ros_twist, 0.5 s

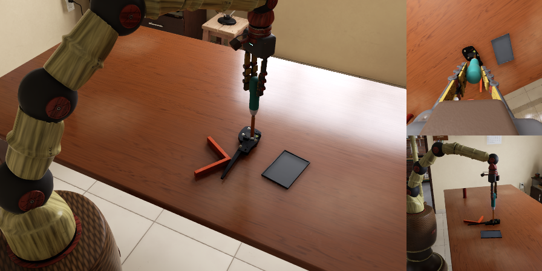R 739 53 237, 2 0 -100, -1 -100 0, 36. Base. Camera 56 -720 901, 41 64 -65, 84 -54 0

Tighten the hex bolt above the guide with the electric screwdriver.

twist: {linear: {x: 0.016, y: -0.019, z: 0.013}, angular: {x: 0.02, y: 0.02, z: 0.00}}
gripper: {position: 0.021}
cmd_vel: {linear: {x: 0.000, y: 0.000}, angular: {z: 0.000}}
